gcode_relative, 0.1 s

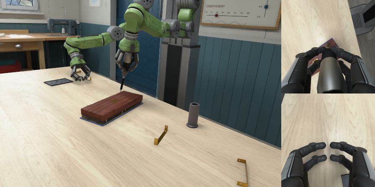R 576 -168 25, 0 59 -81, 100 0 0, 8, tips 18 -12 130, 18 12 131, -18 12 131, -18 -12 131. L 554 240 182, -3 -27 -96, -95 30 -5, 11, tips 20 14 144, 18 -13 144, -18 -11 144, -18 15 144. Base. Camera 1213 1119 423, -62 -72 -32, -76 64 5

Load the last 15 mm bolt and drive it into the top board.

T1 G91 G1 X0.0 Y0.0 Z0.0 A0.0 B0.0 C0.0 S8.4
T2 G91 G1 X0.4 Y0.0 Z-0.1 A0.0 B0.0 C0.0 S0.0
